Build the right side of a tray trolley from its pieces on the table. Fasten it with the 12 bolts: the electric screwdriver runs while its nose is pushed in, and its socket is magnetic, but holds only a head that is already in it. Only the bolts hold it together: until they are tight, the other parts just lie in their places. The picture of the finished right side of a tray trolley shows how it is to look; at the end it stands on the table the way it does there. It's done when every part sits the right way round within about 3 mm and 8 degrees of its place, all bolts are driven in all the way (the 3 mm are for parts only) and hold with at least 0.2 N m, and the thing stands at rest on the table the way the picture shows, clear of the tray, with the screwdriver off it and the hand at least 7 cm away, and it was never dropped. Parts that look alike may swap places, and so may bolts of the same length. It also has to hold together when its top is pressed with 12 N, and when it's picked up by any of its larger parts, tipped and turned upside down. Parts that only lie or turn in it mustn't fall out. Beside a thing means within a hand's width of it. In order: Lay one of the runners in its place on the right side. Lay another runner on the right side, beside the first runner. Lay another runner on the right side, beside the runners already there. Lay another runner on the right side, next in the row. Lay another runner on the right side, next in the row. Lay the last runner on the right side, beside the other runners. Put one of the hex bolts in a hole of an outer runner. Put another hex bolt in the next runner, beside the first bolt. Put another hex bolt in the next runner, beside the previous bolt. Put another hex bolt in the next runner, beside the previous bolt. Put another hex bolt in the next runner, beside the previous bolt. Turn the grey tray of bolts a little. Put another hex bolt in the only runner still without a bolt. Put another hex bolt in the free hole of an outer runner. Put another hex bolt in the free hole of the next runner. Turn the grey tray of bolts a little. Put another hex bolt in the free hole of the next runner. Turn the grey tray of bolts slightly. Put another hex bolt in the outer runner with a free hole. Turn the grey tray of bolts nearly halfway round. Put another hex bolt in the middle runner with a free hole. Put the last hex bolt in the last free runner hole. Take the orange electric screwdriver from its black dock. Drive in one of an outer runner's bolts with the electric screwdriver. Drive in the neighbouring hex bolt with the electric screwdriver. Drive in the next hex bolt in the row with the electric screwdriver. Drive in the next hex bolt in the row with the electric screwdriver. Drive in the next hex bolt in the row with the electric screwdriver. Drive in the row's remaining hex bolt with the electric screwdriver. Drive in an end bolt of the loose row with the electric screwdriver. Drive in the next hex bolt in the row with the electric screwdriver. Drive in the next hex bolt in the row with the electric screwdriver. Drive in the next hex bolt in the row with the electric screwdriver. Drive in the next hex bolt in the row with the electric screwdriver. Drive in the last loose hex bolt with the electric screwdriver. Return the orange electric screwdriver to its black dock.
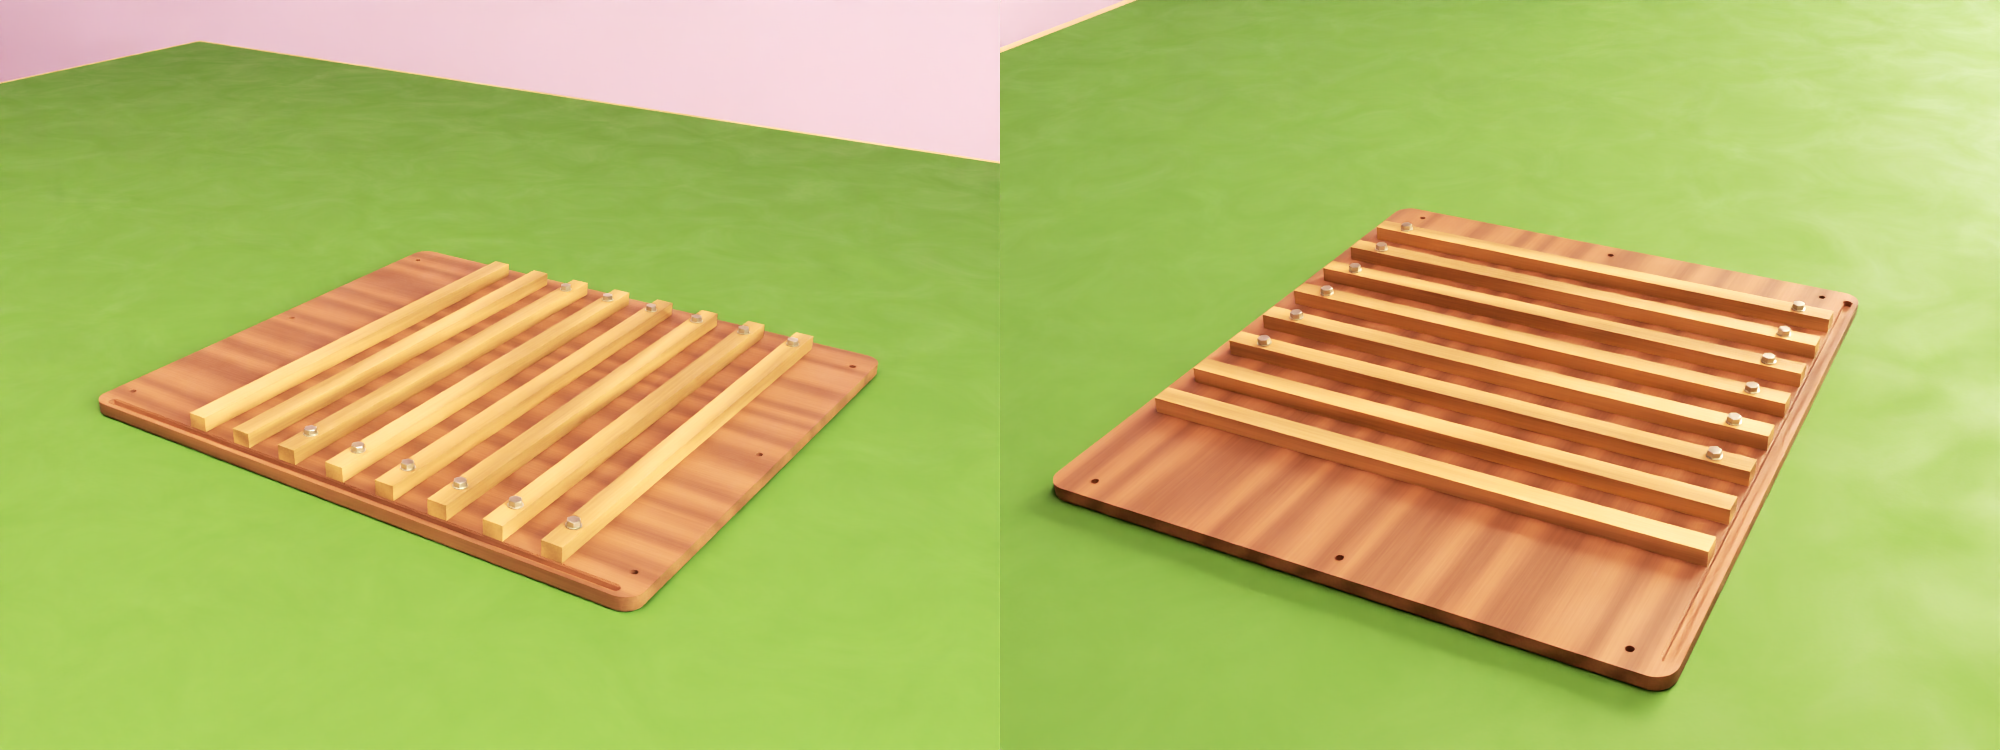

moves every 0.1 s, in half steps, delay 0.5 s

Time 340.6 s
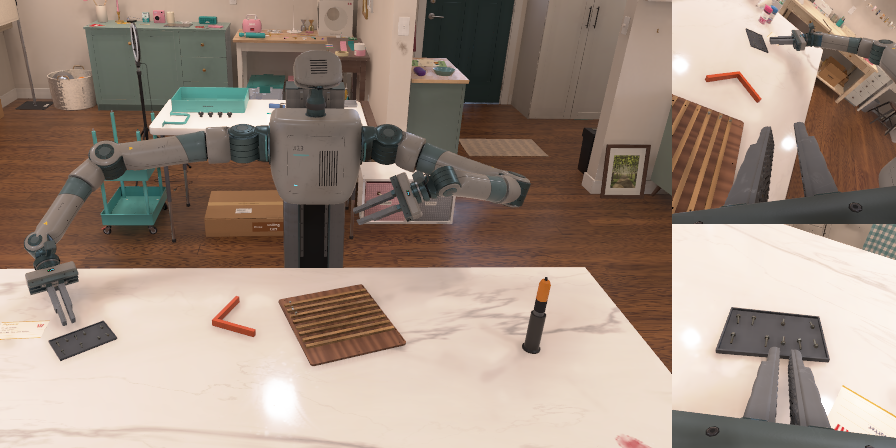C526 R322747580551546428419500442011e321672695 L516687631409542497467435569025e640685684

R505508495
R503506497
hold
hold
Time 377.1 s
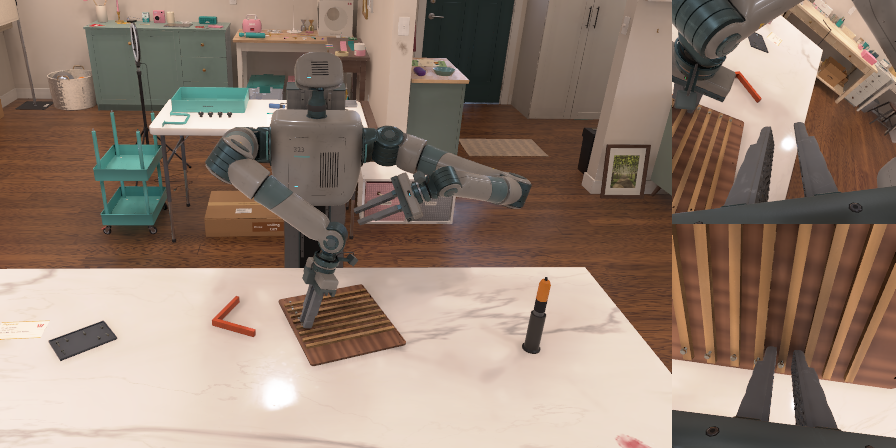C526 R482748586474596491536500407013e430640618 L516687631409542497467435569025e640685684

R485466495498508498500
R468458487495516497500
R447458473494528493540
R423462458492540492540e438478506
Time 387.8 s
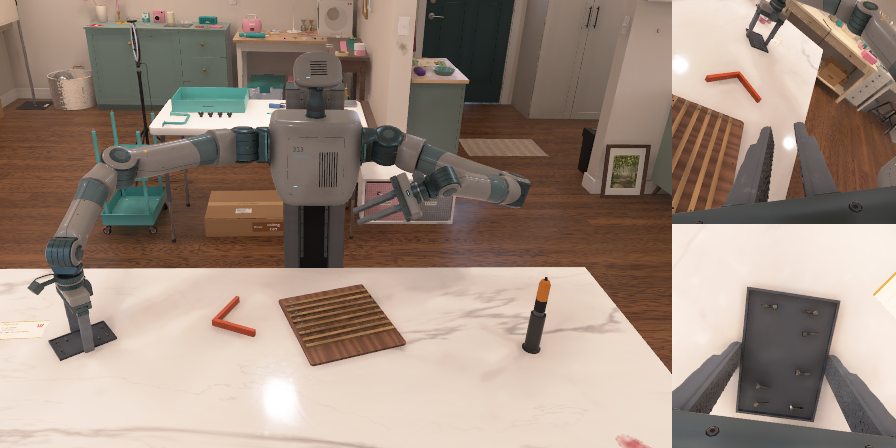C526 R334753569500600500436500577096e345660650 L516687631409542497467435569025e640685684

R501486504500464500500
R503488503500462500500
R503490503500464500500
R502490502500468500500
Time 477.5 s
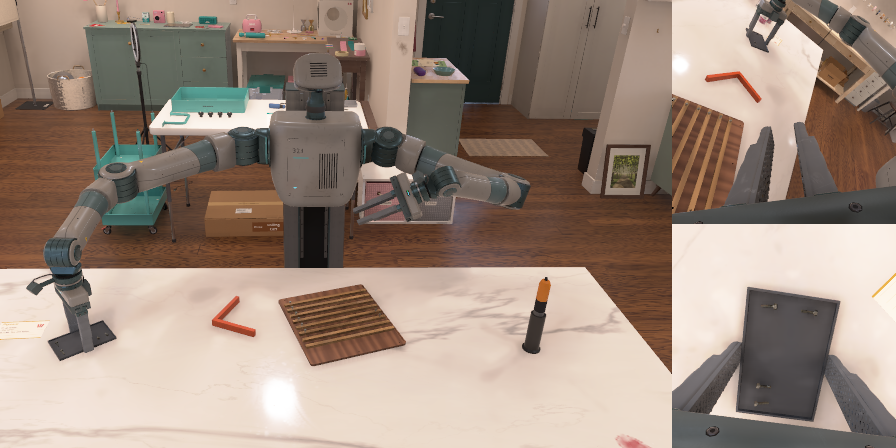C526 R334752569500600500436500577096e342673652 L516687631409542497467435569025e640686684

hold
hold
hold
hold
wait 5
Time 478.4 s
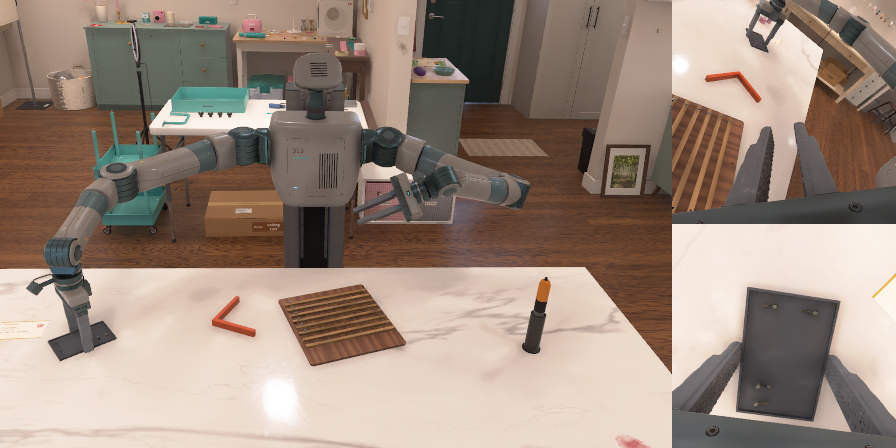C526 R334752569500600501436500576096e343673652 L516687631409542497467435569025e640686684

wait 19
R500500502498500500522
hold
hold
hold
R500496502
R502492502
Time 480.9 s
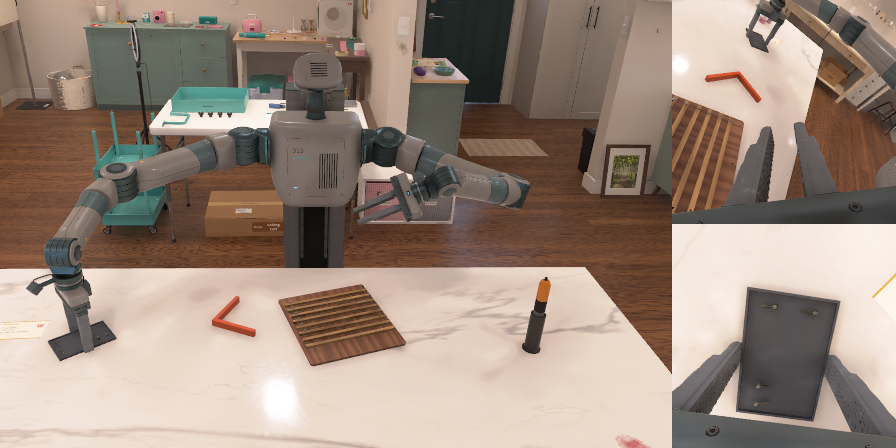C526 R334752569500600501436500576096e343673652 L516687631409542497467435569025e640686684

R502484502
R501474504498496498500
R497464505495490497500
R491460504488480494500
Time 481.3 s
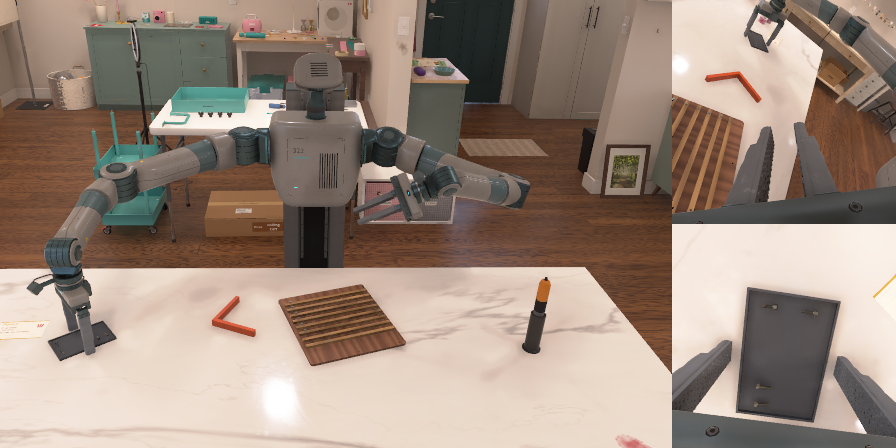C526 R334753569500600500436500576118e342673653 L516687631409542497467435569025e640686684

R487462505481470490460
R481468506474458485460
R477474505467448483460
R473480506462442484460
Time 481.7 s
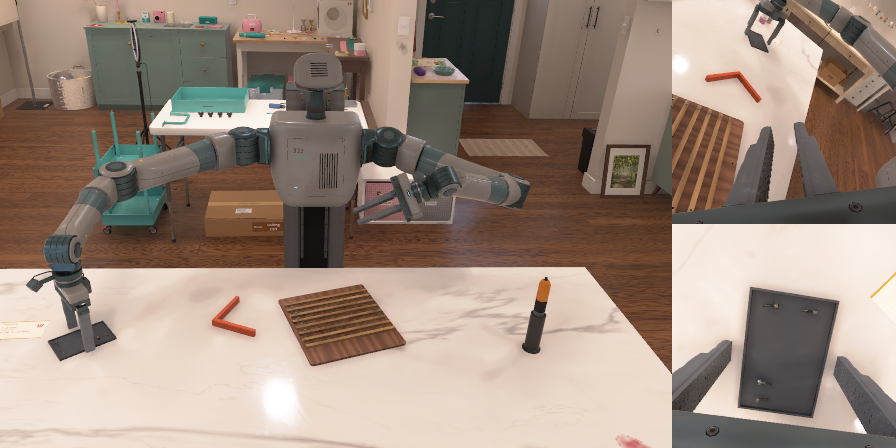C526 R334750569501600499435501576118e342672653 L516687631409542497467435569025e640686684

R471484507458440485460
R471484507454440488473
R471486507451442491500
R471488507447444494500
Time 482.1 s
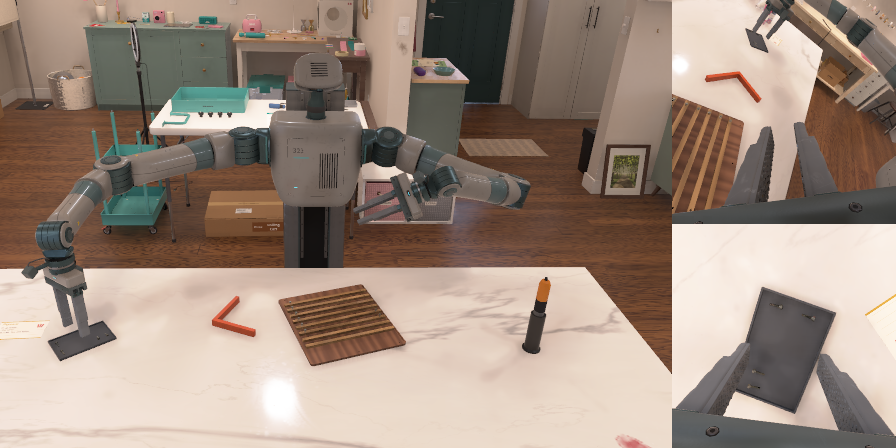C526 R331744569509599488421514559078e336670660 L516687631409542497467435569025e640686684

R469490507446446496500
R469492507443448501500
R469496507441450503500
R469498507438454506500
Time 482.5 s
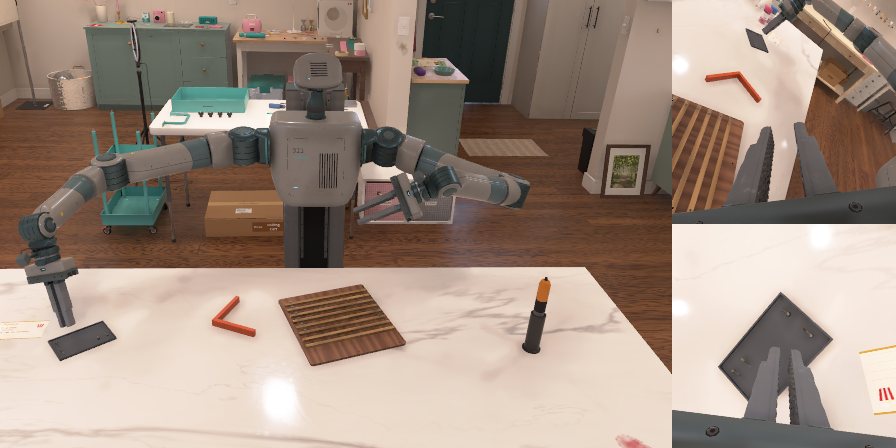C526 R325741570526591469408533520011e329673672 L516687631409542497467435569025e640686684

R469500509438458508500
R470502511441462509500
R474508510446468508500
R481514508457476508500
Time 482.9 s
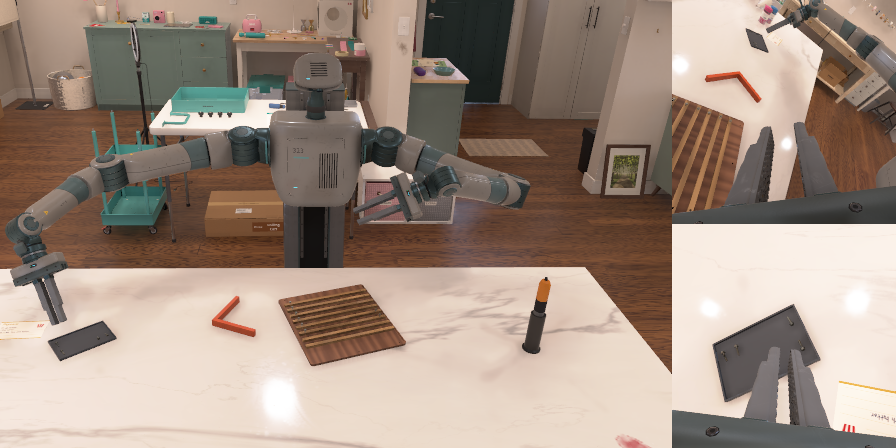C526 R320740571541577451409534476011e326677681 L516687631409542497467435569025e640686684

R487520507468482505500
R495520503480490504500
R500518502
R502514502496498501500
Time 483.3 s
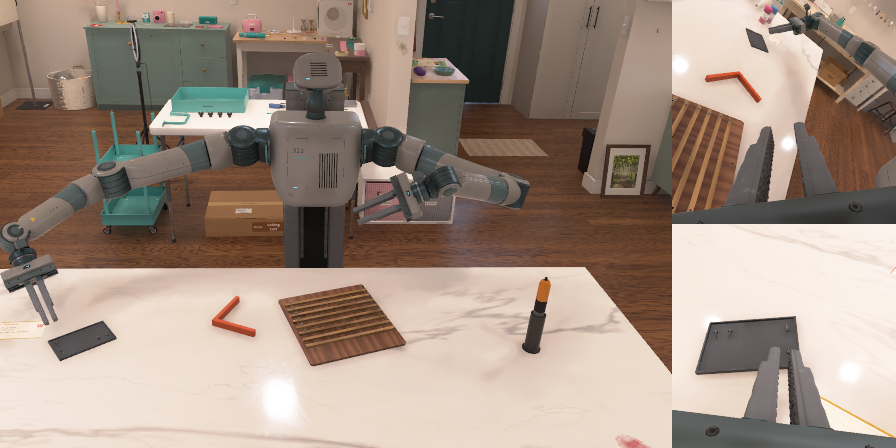C526 R313741572553558438419515444011e326684683 L516687631409542497467435569025e640686684

hold
R502502502
hold
hold
